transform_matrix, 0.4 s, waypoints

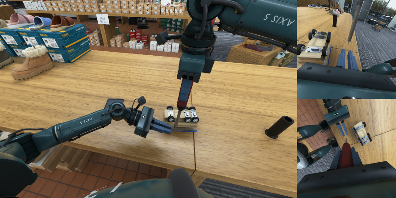R 405 -22 280, 0 0 -100, 99 -14 0, 29. L 404 6 91, 0 -96 -26, -100 0 0, 9. Base. Head 13 42. Camera 111 18 506, 72 16 -67, 22 -98 0
right matrix: 0.139 0.990 -0.004 0.405 0.990 -0.139 -0.004 -0.022 -0.005 -0.003 -1.000 0.280; gripper: 0.029
left matrix: 0.002 -1.000 -0.002 0.404 -0.263 0.001 -0.965 0.006 0.965 0.002 -0.263 0.091; gripper: 0.009
base: 0.000 0.000 0.000
head: 0.220 0.734

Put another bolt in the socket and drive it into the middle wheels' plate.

right matrix: 0.262 0.965 -0.005 0.415 0.965 -0.262 -0.004 -0.026 -0.005 -0.004 -1.000 0.289; gripper: 0.000
left matrix: 0.086 -0.996 0.000 0.408 -0.291 -0.025 -0.956 0.029 0.953 0.082 -0.292 0.092; gripper: 0.010
head: 0.219 0.734
